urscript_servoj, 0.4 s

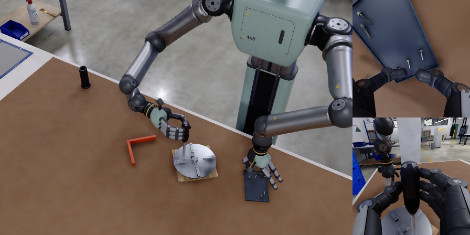R joints 15 45 -19 87 -65 42 106, 497 -153 223, 11 99 -4, 99 -11 3, 23, tips 0 -21 145, 23 19 146, 0 19 146, -23 19 147. L joints 85 26 -125 109 -57 -17 -108, 404 143 24, 0 4 -100, -14 -99 -4, 12, tips 0 16 129, 23 -102 129, 0 -14 131, -23 -101 131. Torso joints 789. Base. Camera 1499 333 1477, -61 -32 -73, -48 88 2
servoj([0.2681, 0.7819, -0.3361, 1.5265, -1.1358, 0.7308, 1.8459]) # right
rq_move(209) # right
set_thumb([0.000, -0.021, 0.145]) # right
set_index([0.023, 0.019, 0.146]) # right
set_middle([0.000, 0.019, 0.146]) # right
set_ring([-0.023, 0.019, 0.147]) # right
servoj([1.4797, 0.4516, -2.1880, 1.8941, -0.9993, -0.2888, -1.8884]) # left
rq_move(231) # left
set_thumb([0.000, 0.016, 0.129]) # left
set_index([0.023, -0.102, 0.129]) # left
set_middle([0.000, -0.014, 0.131]) # left
set_ring([-0.023, -0.101, 0.131]) # left
set_torso([0.789])
set_base([0.000, 0.000, 0.0000])

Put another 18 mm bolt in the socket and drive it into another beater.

servoj([0.2718, 0.7776, -0.3560, 1.5016, -1.1357, 0.7387, 1.8200]) # right
rq_move(240) # right
set_thumb([0.000, 0.007, 0.132]) # right
set_index([0.023, 0.005, 0.141]) # right
set_middle([0.000, 0.005, 0.141]) # right
set_ring([-0.023, 0.005, 0.142]) # right
rq_move(230) # left
set_thumb([0.000, 0.015, 0.129]) # left
set_ring([-0.023, -0.103, 0.129]) # left
set_base([0.000, 0.000, 0.0001])
